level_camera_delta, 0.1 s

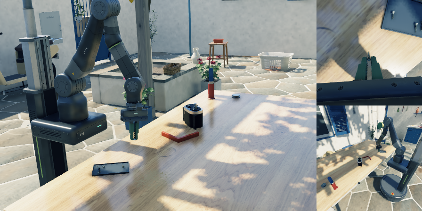R -136 598 1516, -7 98 -16, -92 -12 -37, 8. Base. Camera 1441, -1 29 96, 100 5 0

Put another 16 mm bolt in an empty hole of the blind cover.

R520492534490470511492 B500500500
